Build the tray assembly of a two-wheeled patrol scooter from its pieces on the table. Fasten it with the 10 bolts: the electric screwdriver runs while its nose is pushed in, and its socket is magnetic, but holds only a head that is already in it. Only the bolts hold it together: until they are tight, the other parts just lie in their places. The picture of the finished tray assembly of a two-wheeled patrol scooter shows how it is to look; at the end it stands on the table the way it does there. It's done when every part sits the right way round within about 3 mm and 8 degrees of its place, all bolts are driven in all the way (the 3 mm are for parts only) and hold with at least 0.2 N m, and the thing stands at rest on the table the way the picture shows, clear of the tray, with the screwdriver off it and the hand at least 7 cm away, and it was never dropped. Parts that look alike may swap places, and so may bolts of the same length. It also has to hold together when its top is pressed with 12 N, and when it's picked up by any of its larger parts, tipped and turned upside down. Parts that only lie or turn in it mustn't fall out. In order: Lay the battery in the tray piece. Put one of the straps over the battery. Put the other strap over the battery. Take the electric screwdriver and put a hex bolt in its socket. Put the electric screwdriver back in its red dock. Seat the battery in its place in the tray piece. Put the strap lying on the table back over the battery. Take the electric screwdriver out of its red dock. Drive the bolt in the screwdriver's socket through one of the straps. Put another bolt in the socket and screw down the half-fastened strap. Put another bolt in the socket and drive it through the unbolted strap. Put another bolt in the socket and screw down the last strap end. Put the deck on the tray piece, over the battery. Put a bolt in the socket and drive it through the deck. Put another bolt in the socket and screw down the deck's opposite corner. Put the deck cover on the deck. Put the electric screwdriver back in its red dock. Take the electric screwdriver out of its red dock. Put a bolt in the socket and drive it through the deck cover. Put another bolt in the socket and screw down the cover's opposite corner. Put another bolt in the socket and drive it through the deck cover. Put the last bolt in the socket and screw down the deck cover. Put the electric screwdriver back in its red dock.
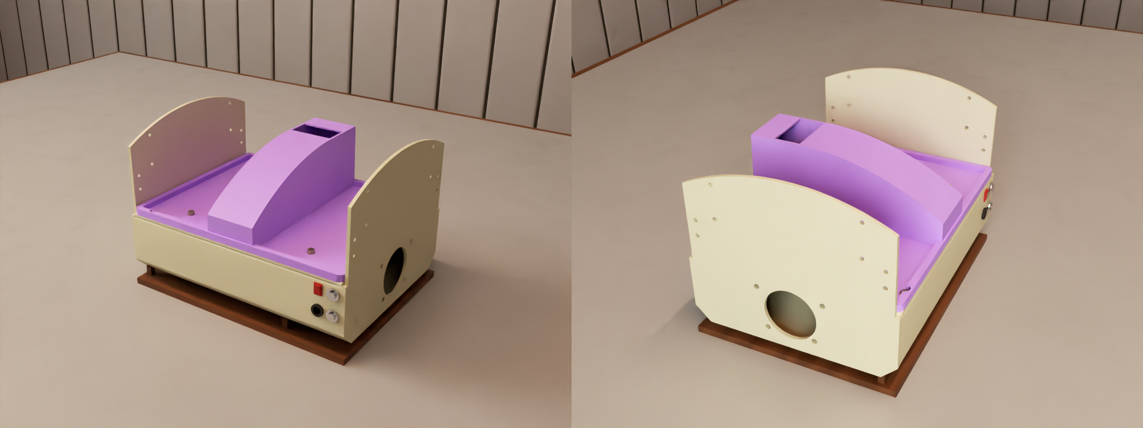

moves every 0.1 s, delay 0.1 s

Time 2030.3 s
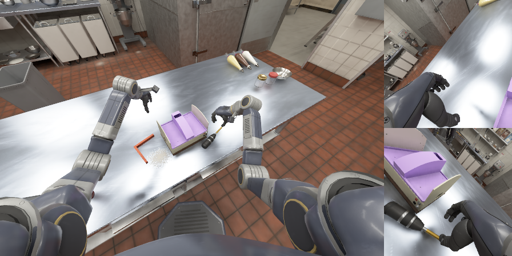C554 R540651368499600499424500565038t515521624i524574625m506573625r490540566l479539559e557627282 L439629380500600500508500400069t515496624i521411625m504411625r488410621l472409609e417609286

Rt500498500i500502501m500501500
Rt500490501i499512502m500507501r500499506l500499502
Rt500479501i498521502m499518502r499502529l502496516
Rt500474499i497523499m498524501r497531552l498514542
Rt500477498i498519497m498523499r497558547l493549545
Ri499511497m499516498r499558524l490564524
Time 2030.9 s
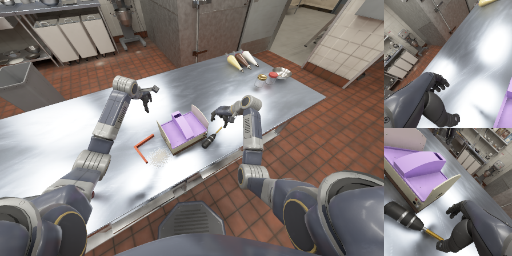C554 R540652368499600499424500565084t515497625i521597626m505595627r488554611l479542593e557627282 L439629380500600500508500400069t515496624i521411625m504411625r488410621l472409609e417609286

Rr500538503l495544502
Rr500517498l500520494
Rl501509495
Ri500503499l500506497
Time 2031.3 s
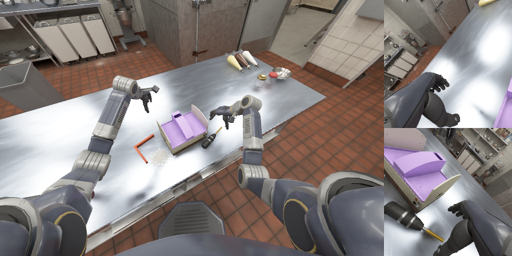C554 R540651368499600500424500565096t515488623i521603625m504606625r487606622l472600605e557627282 L439629380500600500508500400069t515496624i521411625m504411625r488410621l472409609e417609286

hold
hold
hold
hold
hold
